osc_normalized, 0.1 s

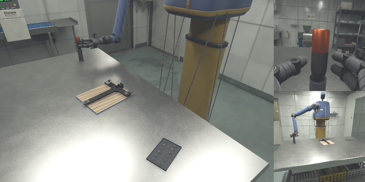R 593 -737 149, 100 -5 0, -5 -100 0, 52, tips 0 -38 176, 15 37 178, -15 37 178. Base. Camera 1068 824 669, -48 -69 -54, -82 57 0

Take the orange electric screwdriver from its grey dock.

[-0.002, 0.006, 0.007, 0.000, 0.000, 0.000, 0.32, 0.000, 0.000, 0.000, 0.000, 0.000, 0.000, 0.000, 0.000, 0.000, 0.000, 0.000, 0.000]
